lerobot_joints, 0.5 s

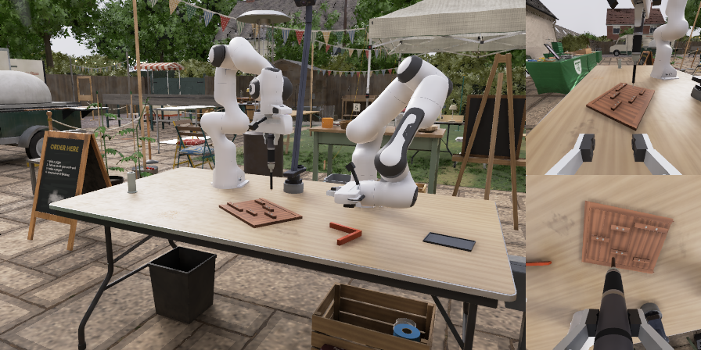R joints 14 -5 39 128 3 55 73, 371 51 300, 2 1 -100, -38 -93 -1, 29. L joints -80 40 51 140 46 71 29, 449 334 145, 1 -100 -5, -100 -1 0, 40. Camera 1811 738 511, -87 -44 -21, -45 89 0
{"right_j1.pos": 13.5, "right_j2.pos": -5.0, "right_j3.pos": 39.0, "right_j4.pos": 128.3, "right_j5.pos": 3.0, "right_j6.pos": 54.8, "right_j7.pos": 73.0, "right_grip.pos": 37, "left_j1.pos": -79.5, "left_j2.pos": 40.4, "left_j3.pos": 51.4, "left_j4.pos": 139.8, "left_j5.pos": 45.6, "left_j6.pos": 71.2, "left_j7.pos": 28.9, "left_grip.pos": 50}

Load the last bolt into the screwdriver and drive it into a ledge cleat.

{"right_j1.pos": 17.4, "right_j2.pos": -24.6, "right_j3.pos": 36.2, "right_j4.pos": 149.8, "right_j5.pos": 17.2, "right_j6.pos": 51.2, "right_j7.pos": 62.5, "right_grip.pos": 0, "left_j1.pos": -80.7, "left_j2.pos": 40.4, "left_j3.pos": 50.6, "left_j4.pos": 138.5, "left_j5.pos": 43.8, "left_j6.pos": 73.4, "left_j7.pos": 29.8, "left_grip.pos": 50}
